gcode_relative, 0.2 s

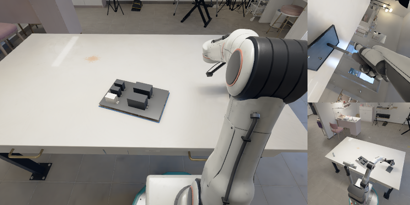R 564 -362 145, -52 -79 -32, 84 -54 -2, 0, tips 93 135 113, 30 45 97, 8 45 81, -16 45 74, -41 59 63. Base. Head 0 50. Camera 18 156 592, 64 0 -77, 0 -100 0

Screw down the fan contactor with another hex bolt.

G91 G1 X6.5 Y-9.6 Z0.1 A0.0 B-0.1 C2.9 S0.0
